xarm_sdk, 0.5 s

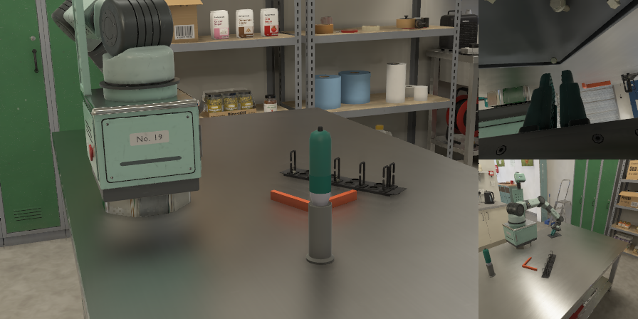R 98 345 38, 17 -79 -59, 98 22 0, 11. Camera -203 -1332 449, 29 92 -26, 95 -31 -3
arm.set_servo_cartesian([97.7, 345.3, 38.1, -179.5, 53.7, 103.0])
arm.set_gripper_position(98)

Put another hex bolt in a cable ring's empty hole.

arm.set_servo_cartesian([97.4, 344.7, 23.4, -179.8, 53.9, 104.0])
